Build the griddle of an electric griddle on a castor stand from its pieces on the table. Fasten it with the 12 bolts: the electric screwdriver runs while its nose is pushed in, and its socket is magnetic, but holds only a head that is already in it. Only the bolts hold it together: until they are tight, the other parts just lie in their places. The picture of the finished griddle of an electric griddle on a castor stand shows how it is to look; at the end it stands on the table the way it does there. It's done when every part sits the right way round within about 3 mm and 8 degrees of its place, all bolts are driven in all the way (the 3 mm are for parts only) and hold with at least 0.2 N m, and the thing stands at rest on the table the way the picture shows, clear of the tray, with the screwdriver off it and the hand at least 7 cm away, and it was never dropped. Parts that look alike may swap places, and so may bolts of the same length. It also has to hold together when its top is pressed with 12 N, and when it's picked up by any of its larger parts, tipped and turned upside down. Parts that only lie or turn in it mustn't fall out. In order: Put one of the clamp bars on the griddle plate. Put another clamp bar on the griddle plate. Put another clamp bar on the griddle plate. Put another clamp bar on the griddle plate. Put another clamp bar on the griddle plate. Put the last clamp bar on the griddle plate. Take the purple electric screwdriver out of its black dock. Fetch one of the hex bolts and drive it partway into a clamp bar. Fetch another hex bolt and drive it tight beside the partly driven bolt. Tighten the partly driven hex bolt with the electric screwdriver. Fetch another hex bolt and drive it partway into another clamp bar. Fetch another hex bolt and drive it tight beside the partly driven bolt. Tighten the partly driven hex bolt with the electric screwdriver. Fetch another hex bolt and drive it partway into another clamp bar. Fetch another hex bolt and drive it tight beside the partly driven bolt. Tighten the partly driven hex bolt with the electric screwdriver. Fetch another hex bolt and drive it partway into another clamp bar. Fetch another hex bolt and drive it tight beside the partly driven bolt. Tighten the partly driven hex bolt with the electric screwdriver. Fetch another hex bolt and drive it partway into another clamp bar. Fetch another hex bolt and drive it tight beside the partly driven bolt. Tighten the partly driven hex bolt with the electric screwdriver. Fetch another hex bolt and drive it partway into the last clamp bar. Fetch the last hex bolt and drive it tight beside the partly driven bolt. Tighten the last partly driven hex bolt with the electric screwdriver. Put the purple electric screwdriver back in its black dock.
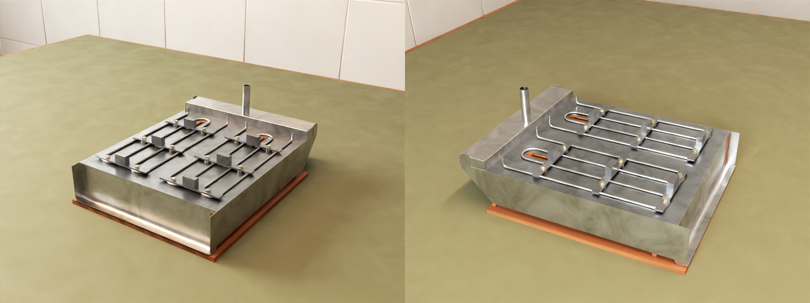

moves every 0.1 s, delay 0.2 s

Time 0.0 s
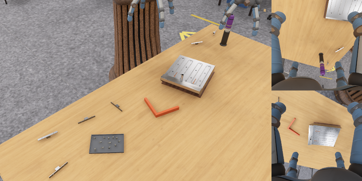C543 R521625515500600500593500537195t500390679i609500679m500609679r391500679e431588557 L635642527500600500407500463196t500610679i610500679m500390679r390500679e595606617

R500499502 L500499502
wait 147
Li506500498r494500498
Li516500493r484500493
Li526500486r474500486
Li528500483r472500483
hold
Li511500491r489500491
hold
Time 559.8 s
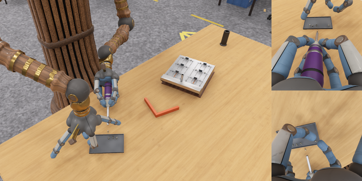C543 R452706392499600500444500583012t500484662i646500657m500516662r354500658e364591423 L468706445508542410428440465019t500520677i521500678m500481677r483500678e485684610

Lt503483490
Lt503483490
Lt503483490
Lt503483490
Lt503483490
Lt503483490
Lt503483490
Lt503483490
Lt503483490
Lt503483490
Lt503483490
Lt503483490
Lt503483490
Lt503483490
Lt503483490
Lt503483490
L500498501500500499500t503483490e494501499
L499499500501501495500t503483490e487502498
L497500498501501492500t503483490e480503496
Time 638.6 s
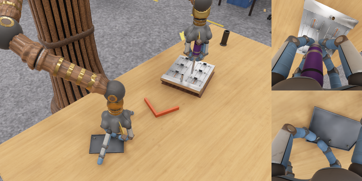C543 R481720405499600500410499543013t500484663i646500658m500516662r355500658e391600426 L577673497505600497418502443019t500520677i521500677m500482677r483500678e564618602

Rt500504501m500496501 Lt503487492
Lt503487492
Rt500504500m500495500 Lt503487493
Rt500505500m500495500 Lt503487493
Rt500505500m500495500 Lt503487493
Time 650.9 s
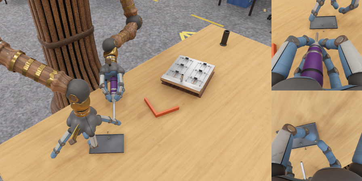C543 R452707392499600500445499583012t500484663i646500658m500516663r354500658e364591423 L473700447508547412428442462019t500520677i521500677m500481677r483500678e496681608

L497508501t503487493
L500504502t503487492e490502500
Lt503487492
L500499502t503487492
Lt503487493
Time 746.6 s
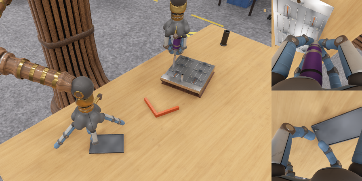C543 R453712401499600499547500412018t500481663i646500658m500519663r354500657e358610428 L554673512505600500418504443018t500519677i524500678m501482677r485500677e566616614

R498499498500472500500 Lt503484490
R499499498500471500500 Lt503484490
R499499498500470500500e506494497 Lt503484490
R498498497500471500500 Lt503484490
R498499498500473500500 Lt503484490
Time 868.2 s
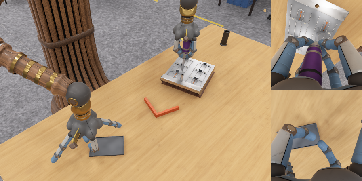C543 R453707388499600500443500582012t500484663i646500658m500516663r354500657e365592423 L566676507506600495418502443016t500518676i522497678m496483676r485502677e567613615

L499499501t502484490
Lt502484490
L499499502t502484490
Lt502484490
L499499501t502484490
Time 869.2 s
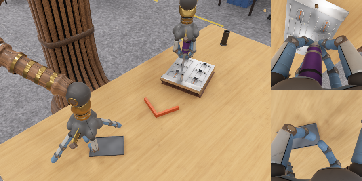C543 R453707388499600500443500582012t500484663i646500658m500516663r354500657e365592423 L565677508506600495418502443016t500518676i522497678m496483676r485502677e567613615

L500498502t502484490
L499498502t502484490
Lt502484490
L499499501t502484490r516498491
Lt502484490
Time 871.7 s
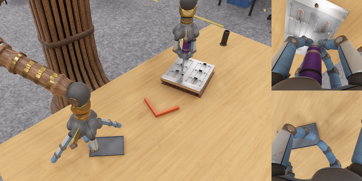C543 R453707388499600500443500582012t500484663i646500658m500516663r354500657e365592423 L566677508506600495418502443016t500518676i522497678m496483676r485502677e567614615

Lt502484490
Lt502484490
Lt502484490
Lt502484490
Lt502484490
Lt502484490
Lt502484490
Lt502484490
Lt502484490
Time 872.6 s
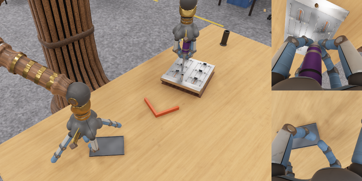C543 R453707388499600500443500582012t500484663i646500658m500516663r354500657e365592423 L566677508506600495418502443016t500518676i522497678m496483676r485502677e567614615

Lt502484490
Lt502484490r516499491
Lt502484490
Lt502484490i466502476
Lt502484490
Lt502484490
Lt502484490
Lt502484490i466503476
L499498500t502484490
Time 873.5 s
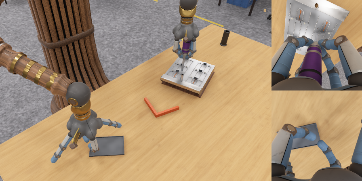C543 R453707388499600500443500582012t500484663i646500658m500516663r354500657e365592423 L566677508506600495418502443016t500518676i522497678m496483676r485502677e567614615

L499499499t502484490
L499499498t502484490
L499498498t502484490
L499497498t502484490
L498498498t502484490
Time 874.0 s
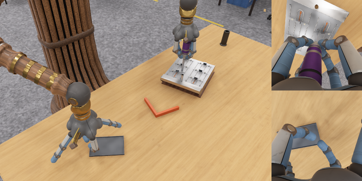C543 R453707388499600500443500582012t500484663i646500658m500516663r354500657e365592423 L565677507506600496418502443016t500518676i522497678m496483676r485502677e567614615

L498498498t502484490
L498498498t502484490
L498498499t502484490e501497495
L499499499t502484490
L499498499t502484490
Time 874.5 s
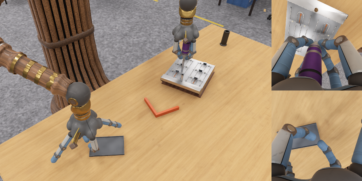C543 R453707388499600500443500582012t500484663i646500658m500516663r354500657e365592423 L565677505506600495418502443016t500518676i522497678m496483676r485502677e567614613

L499498499t502484490
L499498499t502484490
L498498499t502484490
L498498499t502484490
Lt502484490
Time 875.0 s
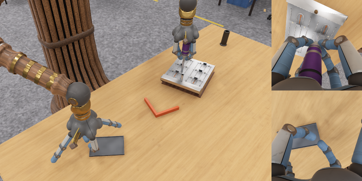C543 R453707388499600500443500582012t500484663i646500658m500516663r354500657e365592423 L565677504506600496418502443016t500518676i522497678m496483676r485502677e567613612

L499498499t502484490
Lt502484490
L499498499t502484490
Lt502484490
Lt502484490
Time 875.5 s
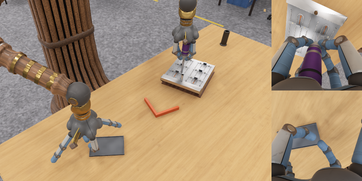C543 R453707388499600500443500582012t500484663i646500658m500516663r354500657e365592423 L564677503506600496418503443016t500518676i522497678m496483676r485502677e567613611

L498499500t502484490
Lt502484490
Lt502484490
Lt502484490
Lt502484490
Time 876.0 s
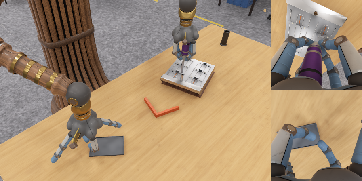C543 R453707388499600500443500582012t500484663i646500658m500516663r354500657e365592423 L564677503506600496418503443016t500518676i522496678m496483676r485501677e567613610

Lt502484490
Lt502484490
Lt502484490
Lt502484490
Lt502484490
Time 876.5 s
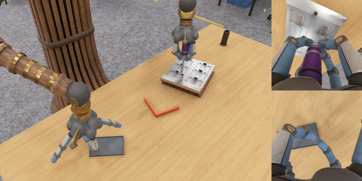C543 R453707388499600500443500582012t500484663i646500658m500516663r354500657e365592423 L564677503506600496418503443016t500518676i522496678m496483676r485501677e567613610

Lt502484490
Lt502484490
Lt502484490
Lt502484490
Lt502484490
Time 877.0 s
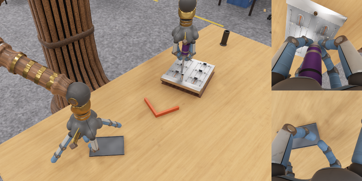C543 R453707388499600500443500582012t500484663i646500658m500516663r354500657e365592423 L564677503506600496418503443016t500518676i522496678m496483676r485501677e567613610

Lt502484490
Lt502484490
Lt502484490
Lt502484490
Lt502484490
Lt502484490
Lt502484490
Lt502484490
Lt502484490
Lt502484490
Lt502484490
Lt502484490i466504476
Lt502484490
Lt502484490
Lt502484490
Lt502484490
Lt502484490
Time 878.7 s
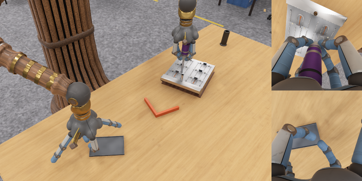C543 R453707388499600500443500582012t500484663i646500658m500516663r354500657e365592423 L564677503506600496418503443016t500518676i522496678m496483676r485501677e567613610

Lt502484490
Lt502484490
Lt502484490
Lt502484490
L500498501t502484490
Lt502484490
L500498502t502484490r516498491
L500498502t502484490
L500498502t502484490
L500498502t502484490
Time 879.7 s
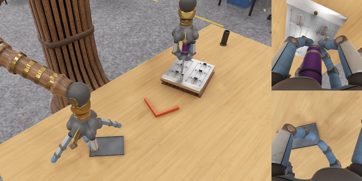C543 R453707388499600500443500582012t500484663i646500658m500516663r354500657e365592423 L564677503506600496418503443016t500518676i522497678m496483676r485501677e567613610

L500498502t502484490
L500498502t502484490
L500498503t502484490
Lt502484490
L500498502t502484490
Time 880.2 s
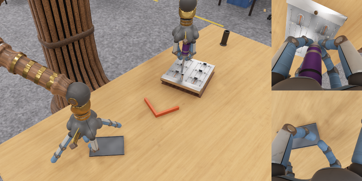C543 R453707388499600500443500582012t500484663i646500658m500516663r354500657e365592423 L564677504506600495418502443016t500518676i522497678m496483676r485501677e567613611

L500498502t502484490
Lt502484490
Lt502484490
Lt502484490
L500497501t502484490
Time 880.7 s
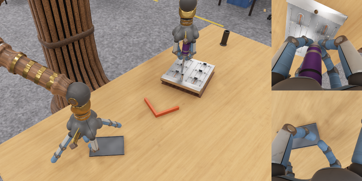C543 R453707388499600500443500582012t500484663i646500658m500516663r354500657e365592423 L565677504506600495418502443016t500518676i522497678m496483676r485501677e567613612

Lt502484490
Lt502484490
Lt502484490
Lt502484490
Lt502484490
Lt502484490
Lt502484490
Lt502484490i466503476
Lt502484490
Lt502484490
Lt502484490
Lt502484490r516499491
Lt502484490
Lt502484490
Lt502484490
Lt502484490
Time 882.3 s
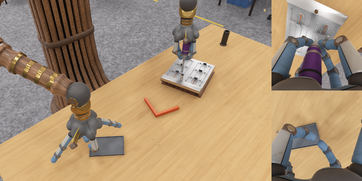C543 R453707388499600500443500582012t500484663i646500658m500516663r354500657e365592423 L565677504506600495418502443016t500518676i522497678m496483676r485502677e567613612

Lt502484490
Lt502484490
Lt502484490
Lt502484490
Lt502484490
Lt502484490
Lt502484490
Lt502484490
Lt502484490
Lt502484490
Lt502484490
Lt502484490
Lt502484490
Lt502484490
Lt502484490
Lt502484490
Lt502484490
Lt502484490
Lt502484490
Lt502484490
Lt502484490
Lt502484490
Lt502484490
Lt502484490
Lt502484490
Lt502484490
Lt502484490
Lt502484490
Lt502484490
Lt502484490
Lt502484490
Lt502484490
Lt502484490
Lt502484490
Lt502484490
Lt502484490
Lt502484490
Lt502484490
Lt502484490
Lt502484490
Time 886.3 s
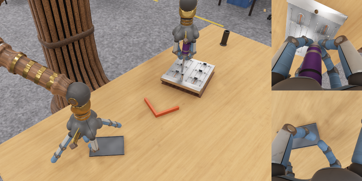C543 R453707388499600500443500582012t500484663i646500658m500516663r354500657e365592423 L565677504506600495418502443016t500518676i522497678m496483676r485502677e567613612

Lt502484490
Lt502484490
Lt502484490
Lt502484490
Lt502484490
Lt502484490
Lt502484490
Lt502484490
Lt502484490
Lt502484490
Lt502485490
Lt502485490
R501498504500501500500 Lt502484490
R503498509500503500500 Lt502484491
R508497519500506499500 Lt502485491
R513497531500510499500 Lt502484490
R517497539500512499500 Lt502484490
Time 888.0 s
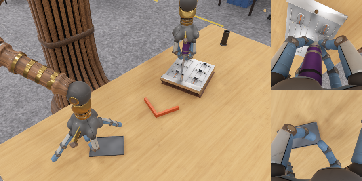C543 R454706389499600500444499583012t500484663i646500658m500516663r354500657e365592423 L565677504506600495418502443016t500518676i522497678m496483676r485502677e567613612

R519496541500513499500e510501499 Lt502484490
R520496543500514498500 Lt502484490e501499498
R522496545501515498500 L499498501t502484490
R522496546501515498500 Lt502484490
R520498546501515498500e518507501 Lt502484490
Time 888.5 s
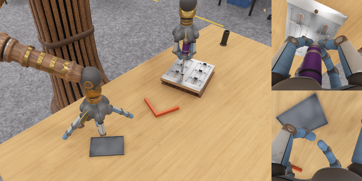C543 R464705409502600499465501594012t500484663i646500658m500516663r354500657e367592423 L565677504506600495418502443016t500518676i522497678m496483676r485502677e567613612

R521498545501515498500 Lt502484490
R521498543501515499500 Lt502484490
R521499543502515499500 Lt502484490
R520498542501514498500e521511503 Lt502484490
R519497544501514498500 Lt502484490
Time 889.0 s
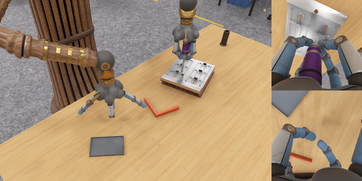C543 R476704433505600499494501600012t500484663i646500658m500516663r354500657e375596424 L565677504506600496418502443016t500518676i522497678m496483676r485502677e567613612

R520496545501514498500 Lt502484490
R521496546502515498500e526513506 Lt502484490
R521495545502515498500 Lt502484490
R521496544502515498500 Lt502484490
R520497545502515498500 Lt502484490
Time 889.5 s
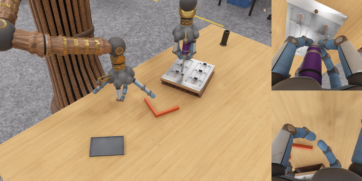C543 R488703457508600499522499597013t500484663i646500658m500516663r354500657e387602426 L565677504506600495418502443016t500518676i522497678m496483676r485502677e567613612

R521498545501515498500e531515512 Lt502484490
R521498545502514498500 Lt502484490
R521498545502514498500 Lt502484490
R520498543502514498500 Lt502484490
R519497540502513498500e531513517 Lt502484490
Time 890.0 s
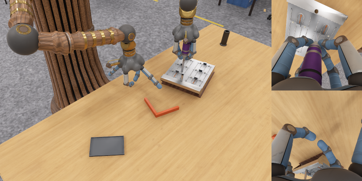C543 R501701481512599499549495587013t500484663i646500658m500516663r354500657e403610432 L565677504506600495418502443016t500518676i522497678m496483676r485502677e567612612

R518496538502513498500 Lt502484490
R515496532502511498500 Lt502484490
R510497522501507499500 Lt502484490
R505498512500504499500 Lt502484490
R501499505 Lt502484490
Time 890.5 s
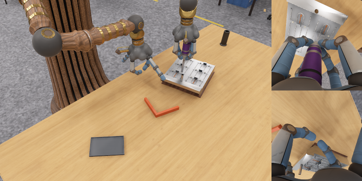C543 R512700502514599499569490572013t500484663i646500658m500516663r354500657e419618440 L565677505506600495418502443016t500518676i522497678m496483676r485502677e567613612

Lt502484490
Lt502484490
Lt502484490
Lt502484490
Lt502484490
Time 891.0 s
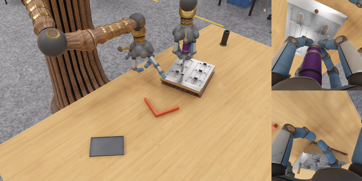C543 R514700505515599499572490569013t500484663i646500658m500516663r354500657e421619442 L565677504506600495418502443016t500518676i522497678m496483676r485502677e567613612

Lt502484490
Lt502484490
Lt502484490
Lt502484490
Lt502484490
Lt502484490
Lt502484490
Lt502484490
Lt502484490
Lt502484490
Lt502484490
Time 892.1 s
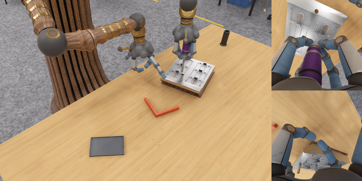C543 R514700505515599499572490569013t500484663i646500658m500516663r354500657e421619442 L565677504506600495418502443016t500518676i522497678m496483676r485502677e567613612

Lt502484490
Lt502484490
Lt502484490
Lt502484490
Lt502484490
Lt502484490
Lt502484490
Lt502484490
Lt502484490
Lt502484490
Lt502484490
Lt502484490
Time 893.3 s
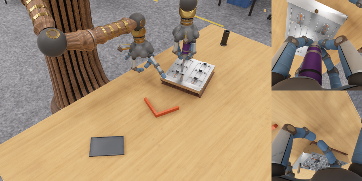C543 R514700505515599499572490569013t500484663i646500658m500516663r354500657e421619442 L565677504506600495418502443016t500518676i522497678m496483676r485502677e567613612

Lt502484490
Lt502484490
Lt502484490
Lt502484490
L498498500t502484490
L498498499t502484490
Lt502484490
L498498499t502484490
L498498499t502484490
L498498499t502484490
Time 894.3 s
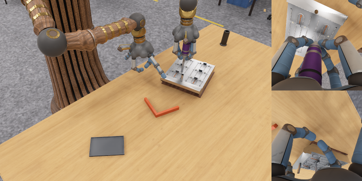C543 R514700505515599499572490569013t500484663i646500658m500516663r354500657e421619442 L565677504506600495418502443016t500518676i522497678m496483676r485502677e567613611

Lt502484490
L497497499t502484490
Lt502484490
Lt502485490
L498498499t502485490
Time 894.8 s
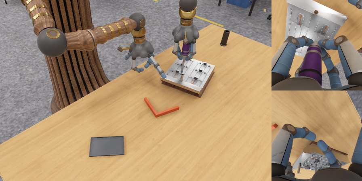C543 R514700505515599499572490569013t500484663i646500658m500516663r354500657e421619442 L565677504506600496418502443016t500518676i522497678m496483676r485502677e567613611

Lt502485490
L498498499t502485490
Lt502485490
Lt502485490
Lt502485491
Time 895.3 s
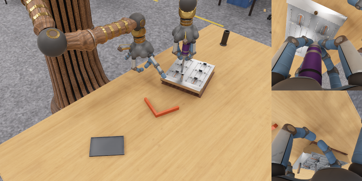C543 R514700505515599499572490569013t500484663i646500658m500516663r354500657e421619442 L564677503506600496418503443016t500518676i522497678m496483676r485502677e567613610

Lt502485491
Lt502485491
Lt502485490
Lt502485490m510522486
Lt502485490
Lt502485491
Lt502485491
Lt502485491
Lt502485491
Lt502485490
Lt502485490
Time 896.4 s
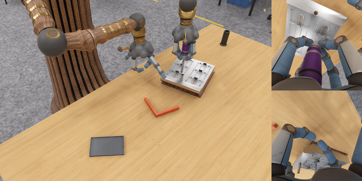C543 R514700505515599499572490569013t500484663i646500658m500516663r354500657e421619442 L564677503506600496418503443016t500518676i522497678m496483676r485502677e567613610

Lt502485491
Lt502485491
Lt502485491
Lt502485491
Lt502485491
Lt502485491
Lt502485490
Lt502485490
Lt502485491
Lt502485491
Lt502485491
Lt502485491
Lt502485491
Lt502485491
Lt502485491
Lt502485491
Lt502485491
Lt502485491
